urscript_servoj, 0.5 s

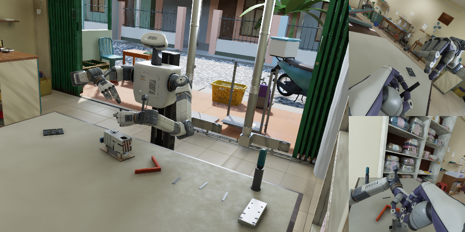R joints 84 29 -70 97 97 -40 20, 542 94 289, -14 61 -78, 62 67 41, 9, tips 15 29 124, 15 64 125, 6 44 74, -10 41 66, -21 39 59. L joints 47 28 -17 80 107 -89 18, 549 120 213, -60 -72 -34, -77 64 1, 0, tips 17 -38 106, 18 -57 108, 6 -45 63, -10 -42 57, -22 -42 51. Torso joints 581. Base. Camera 1747 1083 778, -83 -45 -34, -50 86 9
servoj([1.4679, 0.5050, -1.2232, 1.6894, 1.6940, -0.7026, 0.3453]) # right
rq_move(230) # right
set_thumb([0.015, 0.029, 0.124]) # right
set_index([0.015, 0.064, 0.125]) # right
set_middle([0.006, 0.044, 0.074]) # right
set_ring([-0.010, 0.041, 0.066]) # right
set_little([-0.021, 0.039, 0.059]) # right
servoj([0.8129, 0.4821, -0.3004, 1.3912, 1.8739, -1.5486, 0.3226]) # left
rq_move(255) # left
set_thumb([0.017, -0.038, 0.106]) # left
set_index([0.018, -0.057, 0.108]) # left
set_middle([0.006, -0.045, 0.063]) # left
set_ring([-0.010, -0.042, 0.057]) # left
set_little([-0.022, -0.042, 0.051]) # left
set_torso([0.581])
set_base([0.000, 0.000, 0.0000])

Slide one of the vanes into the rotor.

servoj([1.4624, 0.5058, -1.2219, 1.6903, 1.6924, -0.6960, 0.3406]) # right
rq_move(229) # right
set_thumb([0.015, 0.029, 0.125]) # right
set_index([0.016, 0.064, 0.125]) # right
set_middle([0.006, 0.043, 0.074]) # right
rq_move(254) # left
set_thumb([0.017, -0.041, 0.104]) # left
set_index([0.020, -0.053, 0.105]) # left
set_middle([0.006, -0.045, 0.064]) # left
set_ring([-0.011, -0.042, 0.057]) # left
set_little([-0.021, -0.041, 0.052]) # left
